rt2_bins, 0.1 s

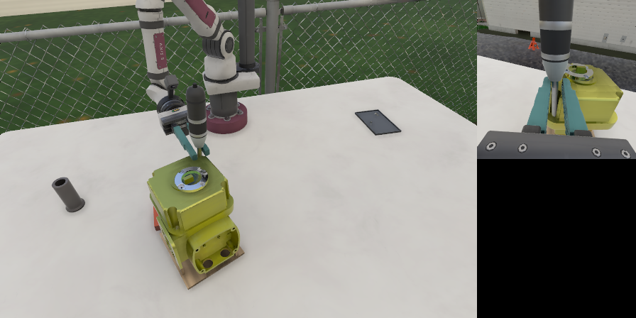R 418 -122 206, 95 29 -15, 29 -96 0, 17. Camera 866 -125 561, -74 15 -65, 22 97 -4

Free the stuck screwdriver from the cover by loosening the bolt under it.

0 128 128 128 128 128 117 202
